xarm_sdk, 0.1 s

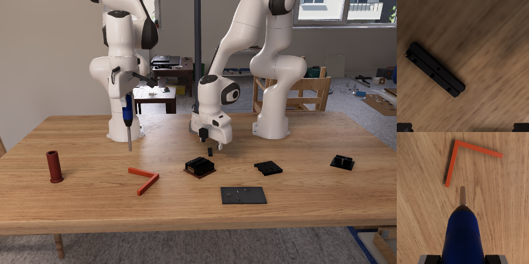R 470 -260 306, 0 0 -100, 99 -17 0, 35. L 304 42 68, -11 5 -99, 72 69 -4, 80. Camera 1541 -49 631, -92 3 -38, 3 100 0
right.set_servo_cartesian([470.3, -259.7, 306.3, 179.8, 0.1, 80.2])
right.set_gripper_position(368)
left.set_servo_cartesian([303.5, 41.7, 67.7, -177.6, -6.3, 133.3])
left.set_gripper_position(848)

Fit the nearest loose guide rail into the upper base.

right.set_servo_cartesian([470.3, -259.6, 307.2, 179.8, 0.1, 80.2])
right.set_gripper_position(0)
left.set_servo_cartesian([287.6, 40.8, 65.5, -176.8, -5.3, 116.2])
